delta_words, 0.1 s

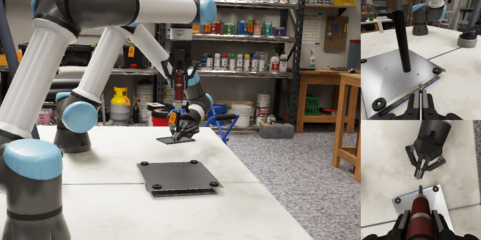R 4 184 1586, 0 100 1, 100 0 -8, 32. L 3 385 1631, -38 33 -87, -91 4 41, 2. Camera 485, 1 19 98, 100 -4 0

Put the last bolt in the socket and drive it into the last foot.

R up 1 close 10 L left 1 up 1 near 20 tipnear 3 ccw 4 tipleft 4 close 2
